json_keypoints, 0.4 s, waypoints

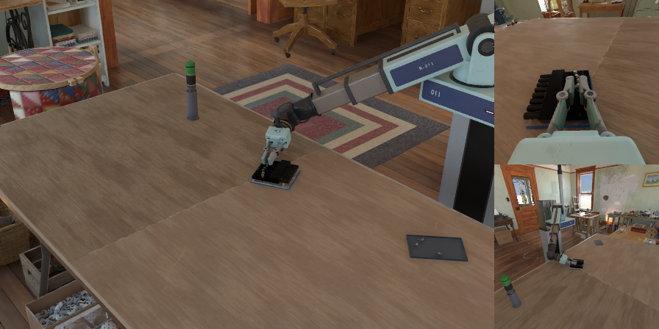R 608 -353 51, 85 47 -24, 47 -88 -7, 8. Base. Camera 1782 924 1040, -56 -66 -50, -76 65 -1
{"arm": {"points": [506.0, -408.9, 79.7, 601.4, -340.3, 51.6, 614.6, -365.2, 49.7]}, "base": [0.0, 0.0, 0.000]}

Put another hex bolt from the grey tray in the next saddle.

{"arm": {"points": [505.6, -409.8, 74.4, 601.3, -341.4, 47.0, 614.1, -365.6, 45.1]}}
